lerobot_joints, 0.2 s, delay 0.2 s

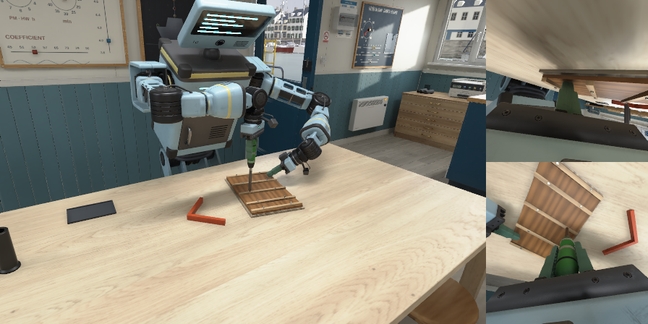R joints 114 15 -89 107 -91 91 62, 406 0 940, 0 0 -100, 50 -86 0, 30. L joints 91 53 -99 103 -57 67 78, 326 167 790, -55 -55 -63, 71 -70 0, 0. Torso joints 419. Base. Camera 1241 -632 1321, -76 54 -37, 57 82 3
{"right_j1.pos": 113.7, "right_j2.pos": 14.8, "right_j3.pos": -89.0, "right_j4.pos": 107.0, "right_j5.pos": -91.1, "right_j6.pos": 90.9, "right_j7.pos": 62.0, "right_grip.pos": 27, "left_j1.pos": 91.1, "left_j2.pos": 52.6, "left_j3.pos": -99.3, "left_j4.pos": 103.1, "left_j5.pos": -56.6, "left_j6.pos": 66.8, "left_j7.pos": 77.6, "left_grip.pos": 0, "t1.pos": 418.9, "forward.pos": 0.0, "left.pos": 0.0, "turn_left.pos": 0.0}

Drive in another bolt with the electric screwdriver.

{"right_j1.pos": 113.8, "right_j2.pos": 14.5, "right_j3.pos": -88.9, "right_j4.pos": 106.2, "right_j5.pos": -91.1, "right_j6.pos": 91.0, "right_j7.pos": 61.5, "right_grip.pos": 0, "left_j1.pos": 90.9, "left_j2.pos": 52.4, "left_j3.pos": -99.7, "left_j4.pos": 102.9, "left_j5.pos": -57.4, "left_j6.pos": 66.3, "left_j7.pos": 77.8, "left_grip.pos": 0, "t1.pos": 418.7, "forward.pos": 0.0, "left.pos": 0.0, "turn_left.pos": 0.0}
